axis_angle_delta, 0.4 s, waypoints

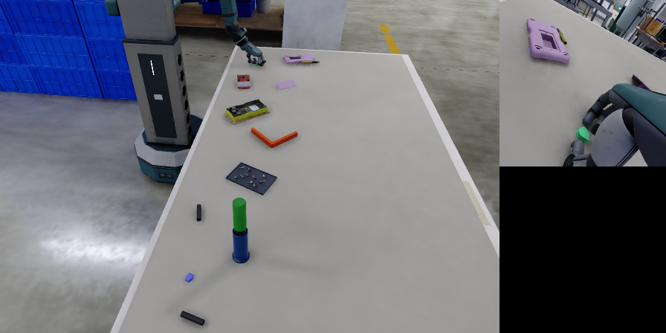R -22 -534 756, 19 -10 -98, -45 -89 0, 15, tips 17 26 106, 17 68 108, 6 43 74. Base. Camera -1743 -731 1551, 74 10 -66, 13 -99 0

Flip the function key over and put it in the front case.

position: 0.0 0.0 -0.1; gripper: 0.6; thumb: 0.1 0.5 0.0; index: 0.1 -0.8 0.0; middle: 0.0 0.0 0.0
base: 0.0 0.0 0.0
